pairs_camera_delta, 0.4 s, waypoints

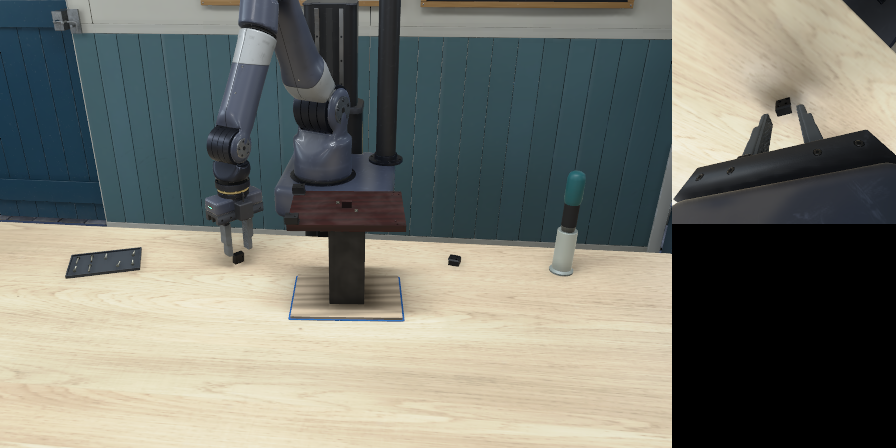R -207 47 1320, 1 90 43, 74 -29 60, 38. Base. Camera 649, -1 -90 -43

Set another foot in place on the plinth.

position x=+0 y=+23 z=+11 rotation rx=+0.5 ry=+0.0 rz=+0.0 | base forward=+0 left=+0 turn_left=+0.0
